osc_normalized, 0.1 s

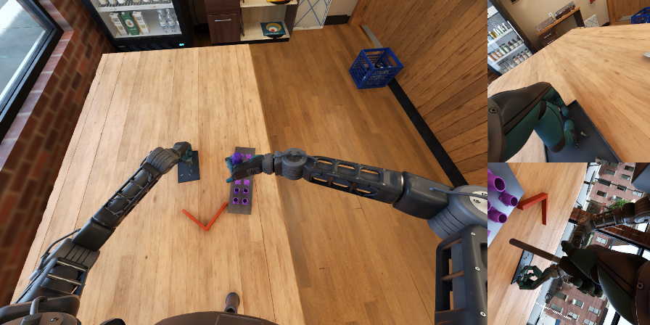R 463 95 193, 59 75 -29, -78 62 0, 0, tips 65 95 79, 21 29 72, 5 27 64, -12 30 64. L 533 298 0, 2 -9 -100, -99 -16 0, 2, tips 18 -34 107, 18 -60 108, 6 -43 74, -10 -40 66. Base. Head 7 66. Camera 219 7 707, 41 5 -91, 12 -99 0

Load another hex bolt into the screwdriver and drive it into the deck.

[0.000, 0.000, 0.000, 0.000, 0.000, 0.000, 1.00, 0.000, 0.000, 0.000, 0.000, 0.000, 0.000, 0.000, 0.000, 0.000, 0.000, 0.000, 0.000, -0.006, -0.001, -0.006, 0.000, 0.000, 0.000, 1.00, -0.006, -0.025, 0.000, 0.004, 0.025, 0.000, 0.000, 0.000, 0.000, 0.000, 0.000, 0.000, 0.000, 0.000, 0.000, 0.000, 0.000]
